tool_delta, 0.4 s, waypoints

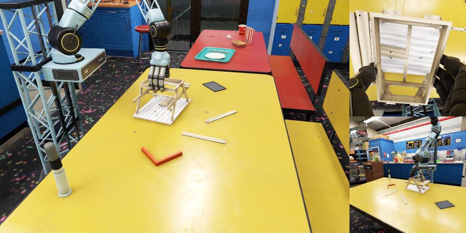R -75 559 1369, 0 100 0, -34 0 -94, 122, tips 0 -77 176, 30 70 178, 0 68 178, -30 68 178. Base. Camera 729, 0 49 87, 100 1 0

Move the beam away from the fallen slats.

R500500500500500500485t500514502i500490501m500492501r500493501
